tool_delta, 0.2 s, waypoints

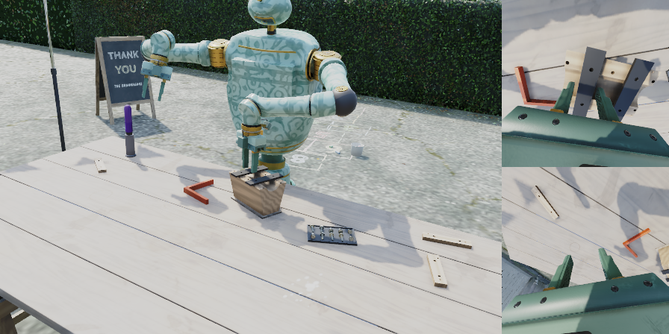R -362 384 1629, -18 94 -29, 97 22 13, 48. L 20 561 1387, 0 100 -1, 59 -1 -81, 40. Base. Camera 692, 2 38 93, 100 -4 0

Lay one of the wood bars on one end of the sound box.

R500500495 L500500497 B500500500
